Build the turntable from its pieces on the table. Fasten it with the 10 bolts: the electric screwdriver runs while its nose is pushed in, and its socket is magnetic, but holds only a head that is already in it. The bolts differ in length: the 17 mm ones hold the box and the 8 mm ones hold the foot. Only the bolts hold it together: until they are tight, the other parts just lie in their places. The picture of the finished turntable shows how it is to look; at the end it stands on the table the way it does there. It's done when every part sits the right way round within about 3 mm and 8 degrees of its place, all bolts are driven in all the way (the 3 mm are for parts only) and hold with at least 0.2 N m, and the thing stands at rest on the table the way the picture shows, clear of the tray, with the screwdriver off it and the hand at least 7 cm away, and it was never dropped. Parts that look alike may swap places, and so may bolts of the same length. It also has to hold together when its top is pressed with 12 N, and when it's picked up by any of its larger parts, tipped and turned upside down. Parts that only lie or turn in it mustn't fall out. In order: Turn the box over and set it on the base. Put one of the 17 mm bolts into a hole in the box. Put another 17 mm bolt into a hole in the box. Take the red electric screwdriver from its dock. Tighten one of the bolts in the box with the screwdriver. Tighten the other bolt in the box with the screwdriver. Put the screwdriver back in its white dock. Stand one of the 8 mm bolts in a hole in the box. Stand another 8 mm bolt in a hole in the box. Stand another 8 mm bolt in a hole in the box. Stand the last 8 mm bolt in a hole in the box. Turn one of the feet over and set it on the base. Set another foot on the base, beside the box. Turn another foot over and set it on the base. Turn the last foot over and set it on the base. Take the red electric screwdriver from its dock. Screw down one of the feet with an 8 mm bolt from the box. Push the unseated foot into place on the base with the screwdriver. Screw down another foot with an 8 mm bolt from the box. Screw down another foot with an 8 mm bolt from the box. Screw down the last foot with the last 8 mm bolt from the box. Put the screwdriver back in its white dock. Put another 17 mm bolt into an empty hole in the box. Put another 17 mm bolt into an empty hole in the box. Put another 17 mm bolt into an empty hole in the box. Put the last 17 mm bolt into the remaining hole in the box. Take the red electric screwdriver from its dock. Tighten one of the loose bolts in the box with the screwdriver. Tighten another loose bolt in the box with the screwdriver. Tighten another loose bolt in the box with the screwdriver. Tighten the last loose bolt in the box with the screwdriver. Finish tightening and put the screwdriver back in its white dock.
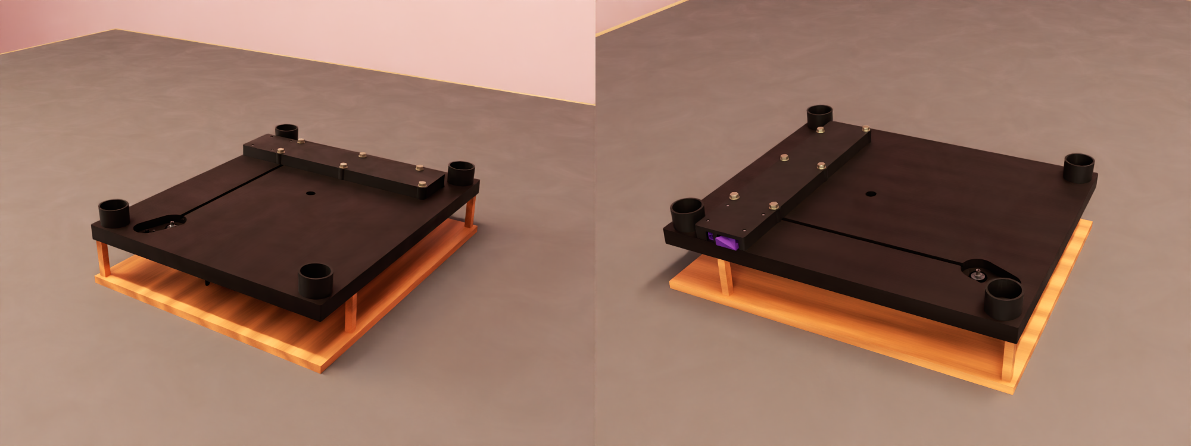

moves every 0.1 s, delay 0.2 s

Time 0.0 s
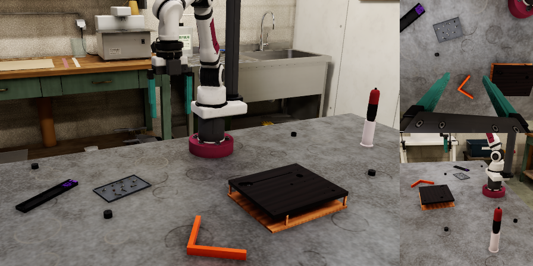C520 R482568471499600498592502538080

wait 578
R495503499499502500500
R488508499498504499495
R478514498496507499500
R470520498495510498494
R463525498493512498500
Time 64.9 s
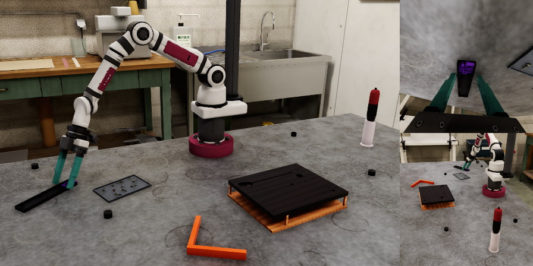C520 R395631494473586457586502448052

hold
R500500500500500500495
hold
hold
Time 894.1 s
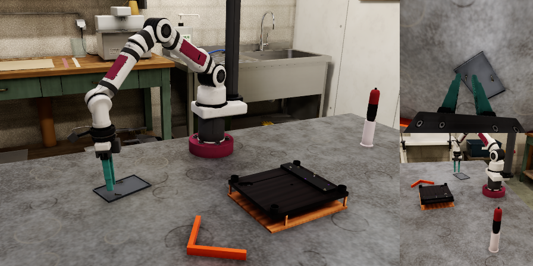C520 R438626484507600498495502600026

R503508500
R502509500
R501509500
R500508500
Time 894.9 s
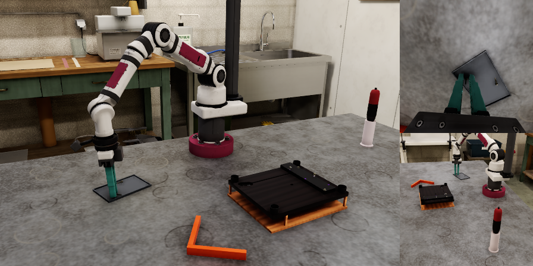C520 R439633484507600498494502600013

R500501500500500500487
hold
hold
hold
hold
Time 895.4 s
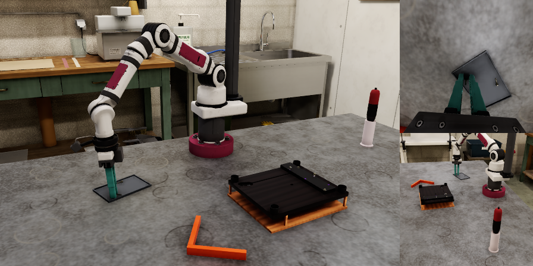C520 R439633484507600498494502600011

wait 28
R500499500
R500495500
R502490498500500501500
R507487493500499502500
R514485488500497504500
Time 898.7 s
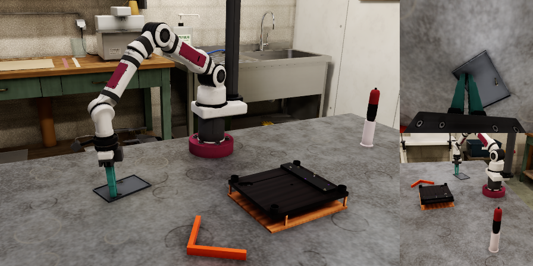C520 R439632484507600498494502600006

R523487481499496508500
R531490475499495510500
R536492473499494511500
R538494473498494512500
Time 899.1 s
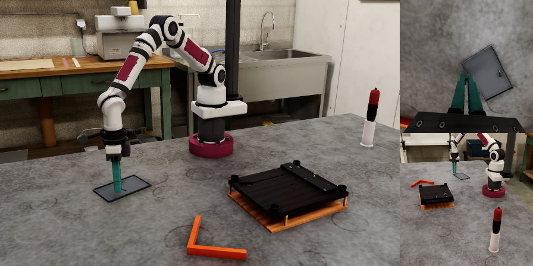C520 R445626479499600497490502600006

R540495475497494512500
R541495477497494511500
R543495478497494511500
R544495480497494511500
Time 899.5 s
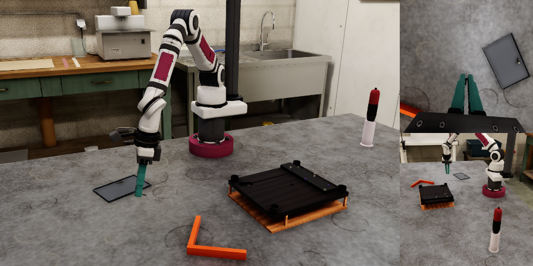C520 R462624467480598494481502598006

R544495483497494511500
R544496484497494511500
R545496487496494511500
R546494489496494511500
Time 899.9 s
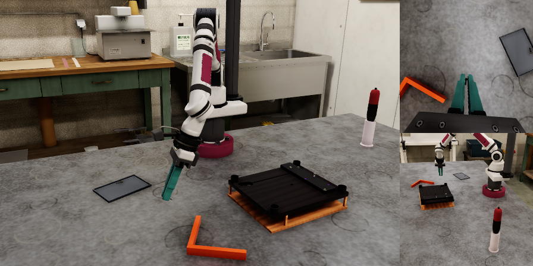C520 R481622459464592487471502596006

R545494491496494511500
R546494492495494510500
R547494494495494510500
R547495496495494511500
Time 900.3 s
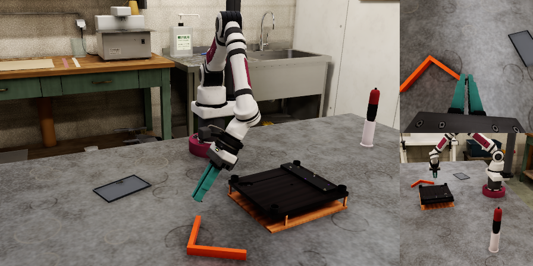C520 R502620454450584478463501593006

R547495498495494511500
R547495500495494510500
R547495502494494510500
R547495504494494510500
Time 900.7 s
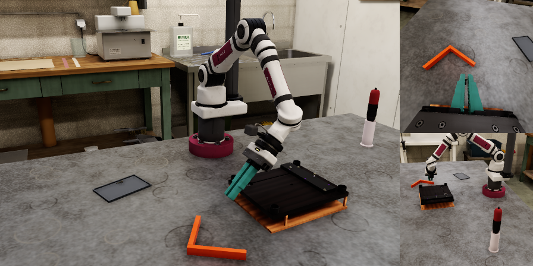C520 R522617452439572467454502589006

R547494507494494510500
R546494509494494510500
R546494510494494510500
R546495512493494510500
